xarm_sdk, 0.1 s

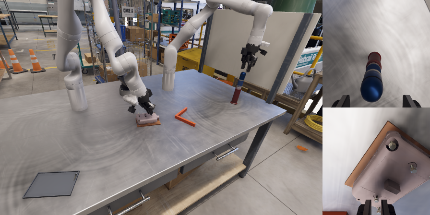R 393 -20 80, -9 44 -90, -96 -29 -4, 12. L 472 635 264, 0 0 -100, 87 -50 0, 63. Camera 1053 -381 554, -71 47 -52, 52 85 6
right.set_servo_cartesian([393.4, -19.9, 79.8, -177.2, 26.3, -72.1])
right.set_gripper_position(119)
left.set_servo_cartesian([471.6, 634.6, 264.1, -179.9, 0.0, 60.1])
left.set_gripper_position(622)

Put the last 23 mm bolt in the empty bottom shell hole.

right.set_servo_cartesian([393.4, -19.9, 83.8, -177.3, 26.3, -72.1])
left.set_servo_cartesian([471.6, 634.5, 264.2, -179.9, 0.0, 60.1])
